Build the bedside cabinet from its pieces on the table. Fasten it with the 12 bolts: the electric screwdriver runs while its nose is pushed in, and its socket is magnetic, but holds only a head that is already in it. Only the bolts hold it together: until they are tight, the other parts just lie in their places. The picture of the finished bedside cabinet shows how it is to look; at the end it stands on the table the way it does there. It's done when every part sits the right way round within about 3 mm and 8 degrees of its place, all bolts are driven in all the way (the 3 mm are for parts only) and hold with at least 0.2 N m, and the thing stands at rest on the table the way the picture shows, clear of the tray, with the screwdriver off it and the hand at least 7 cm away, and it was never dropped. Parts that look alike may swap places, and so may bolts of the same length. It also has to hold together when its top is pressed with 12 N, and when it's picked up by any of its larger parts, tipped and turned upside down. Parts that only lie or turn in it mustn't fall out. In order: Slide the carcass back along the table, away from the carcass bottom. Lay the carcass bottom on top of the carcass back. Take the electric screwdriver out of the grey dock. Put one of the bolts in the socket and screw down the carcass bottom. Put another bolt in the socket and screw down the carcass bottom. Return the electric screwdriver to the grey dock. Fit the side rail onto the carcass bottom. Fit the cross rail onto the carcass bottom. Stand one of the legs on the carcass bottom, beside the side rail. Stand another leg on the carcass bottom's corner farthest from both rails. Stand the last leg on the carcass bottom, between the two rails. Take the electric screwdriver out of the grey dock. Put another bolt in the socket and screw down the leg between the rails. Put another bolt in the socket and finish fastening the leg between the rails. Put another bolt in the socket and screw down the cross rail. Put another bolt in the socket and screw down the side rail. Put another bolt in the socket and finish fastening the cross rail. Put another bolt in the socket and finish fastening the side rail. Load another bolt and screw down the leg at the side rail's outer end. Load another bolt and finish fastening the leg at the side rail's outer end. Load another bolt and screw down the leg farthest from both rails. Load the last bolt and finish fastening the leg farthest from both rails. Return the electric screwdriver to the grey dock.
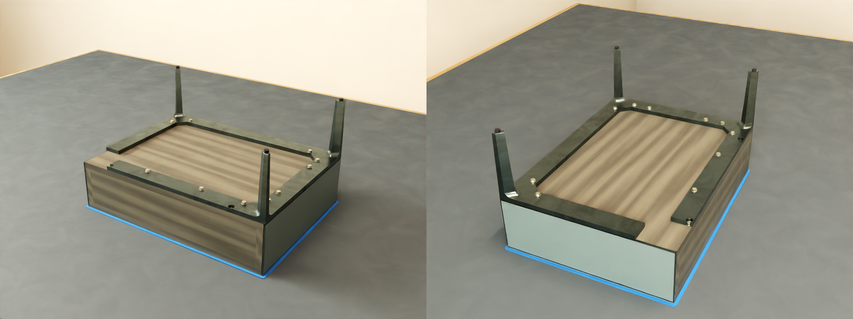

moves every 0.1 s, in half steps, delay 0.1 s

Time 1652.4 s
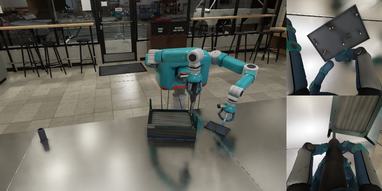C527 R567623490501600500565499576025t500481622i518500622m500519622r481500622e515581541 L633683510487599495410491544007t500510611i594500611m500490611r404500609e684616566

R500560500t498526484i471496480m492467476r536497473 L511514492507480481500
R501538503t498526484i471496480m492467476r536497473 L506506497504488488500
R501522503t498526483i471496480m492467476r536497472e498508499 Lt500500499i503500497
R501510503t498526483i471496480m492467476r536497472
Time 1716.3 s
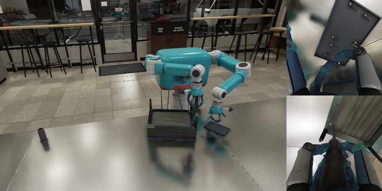C527 R573641495502600500549499587025t500481622i519500622m500520622r481500622e514592538 L617686518500600500543500410007t500510611i596500609m500490611r404500608e671611561

Rt499525484i468497478m496466476r535498474
Rt499525484i468497478m496466476r535498474
Rt499525484i468497478m496466476r535498474
Rt499525484i468498478m496466476r535498474
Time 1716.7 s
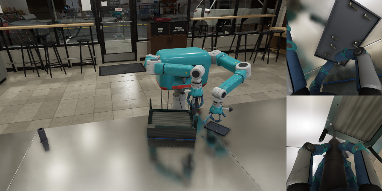C527 R573642495502600500549499587025t500481622i519500622m500520622r481500622e514593538 L617686518500600501543500410007t500510611i596500609m500490611r404500608e671611561

Rt499526484i468498478m496466476r535498474e500526496
R499508502t499526484i468498478m496466476r535498474
R499512502t499525484i468498478m496466476r535498474
Rt499525484i468498478m496466476r535498474
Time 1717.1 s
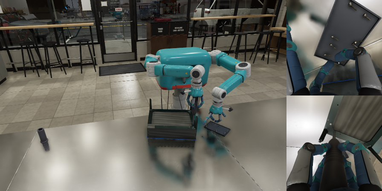C527 R573642495502600500549499587025t500481622i519500622m500520622r481500622e514595537 L617686518500600500543500410007t500510611i596500609m500490611r404500608e671611561

R499510502t499525484i468498478m496466476r535498474
R499512502t499525484i468498478m496466476r535498474
Rt499525484i468498478m496466476r535498474
R499512502t499525484i468498478m496466476r535498474
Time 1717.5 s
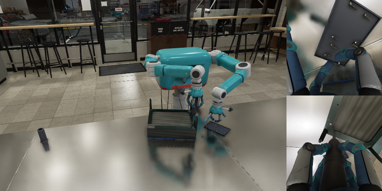C527 R573642495502600500549500587025t500481622i519500622m500520622r481500622e514596537 L617686518500600500543500410007t500510611i596500609m500490611r404500608e671611561

R499514502t499525484i468498478m496466476r535498474 L500496500
Rt499525484i468498478m496466476r535498474
Rt499525484i468498478m496466476r535498474
Rt499525484i468498478m496466476r535498474
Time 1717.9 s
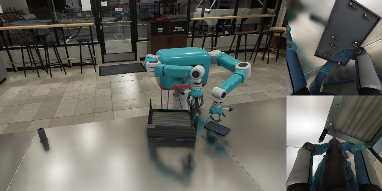C527 R573642495502600499549500587025t500481622i519500622m500520622r481500622e514596537 L617686518500600500543500410007t500511611i596500609m500490611r404500608e671611561

R499512502t499525484i468498478m496466476r535498474
Rt499525484i468498478m496466476r535498474
R499512502t499525484i468498478m496466476r535498474
Rt499526484i468498478m496466476r535498474
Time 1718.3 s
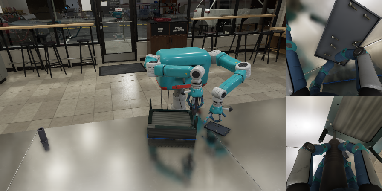C527 R573643495502600499549500587025t500481622i519500622m500520622r481500622e514596537 L617686518500600500543500410007t500511611i596500609m500490611r404500608e671611561

R499514502t499525484i468498478m496466476r535498474
Rt499525484i468498478m496466476r535498474
Rt499525484i468498478m496466476r535498474
Rt499525484i468498478m496466476r535498474
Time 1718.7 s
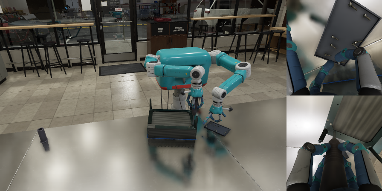C527 R573643495502600499549500587025t500481622i519500622m500520622r481500622e514596537 L617686518500600500543500410007t500511611i596500609m500490611r404500608e671611561

Rt499525484i468498478m496466476r535498474
Rt499525484i468498478m496466476r535498474
Rt499525484i468498478m496466476r535498474
Rt499525484i468498478m496466476r535498474
